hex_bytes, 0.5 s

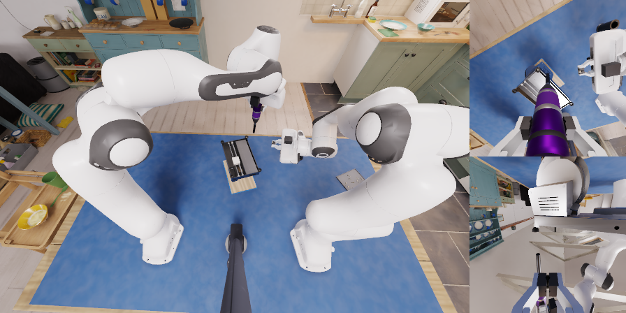R 203 677 527, -97 8 21, -21 -1 -98, 3. L 98 478 575, 0 100 1, 89 0 -46, 37. Camera 901, 0 83 55, 100 0 0

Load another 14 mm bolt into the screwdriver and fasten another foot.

8008008027FF800800ECC830C7B7FE8008007FFFFF
